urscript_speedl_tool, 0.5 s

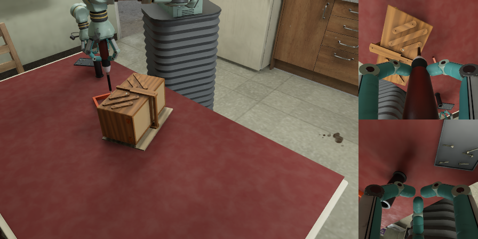R -511 739 1589, 19 96 -20, 58 6 82, 11, tips 0 -14 133, 12 7 132, -12 7 133. L -281 492 1015, 0 100 -1, -85 -1 -53, 27, tips 0 24 132, 18 -9 132, -18 -9 132. Base. Camera 835, 0 61 79, 100 1 0

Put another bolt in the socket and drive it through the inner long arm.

speedl(in_tool([0.096, 0.046, 0.005, -0.02, 0.32, -0.58]), a=5) # right
rq_move(234) # right
set_thumb([0.000, 0.000, 0.000]) # right
set_index([0.000, 0.000, 0.000]) # right
set_middle([0.000, 0.000, 0.000]) # right
speedl(in_tool([0.000, 0.000, 0.000, 0.00, 0.00, 0.00]), a=5) # left
rq_move(233) # left
set_thumb([0.000, 0.000, 0.000]) # left
set_index([0.000, 0.000, 0.000]) # left
set_middle([0.000, 0.000, 0.000]) # left
set_base([0.000, 0.000, 0.000])
